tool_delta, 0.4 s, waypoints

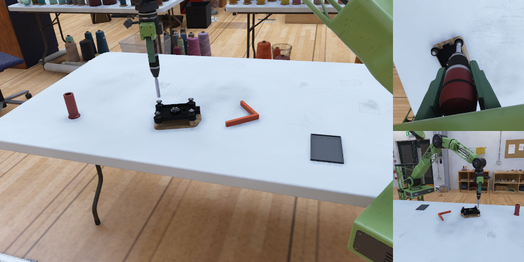R -183 425 1203, -1 100 0, 5 0 100, 38. Base. Camera 653, -3 52 85, 100 7 0

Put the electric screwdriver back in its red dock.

R500501495500500500462 B500500500
